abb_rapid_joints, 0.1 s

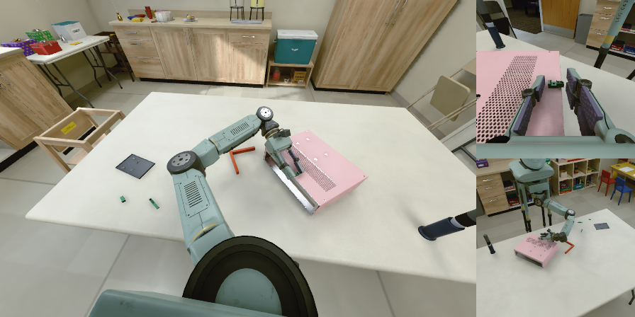R joints -42 75 84 87 36 102 90, 607 -148 113, -76 -54 -37, -58 81 0, 37. Torso joints 615. Base. Camera 233 10 582, 65 9 -75, 13 -99 0
MoveAbsJ [-42.1,75.2,84.5,86.9,36.4,101.7,90.0], vmax, fine, tool0;
g_MoveTo 36.9;
Set_torso [614.9];
Set_base [0.0,0.0,0.0];

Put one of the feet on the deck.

MoveAbsJ [-42.1,75.3,84.3,86.9,36.3,101.8,89.9], vmax, fine, tool0;
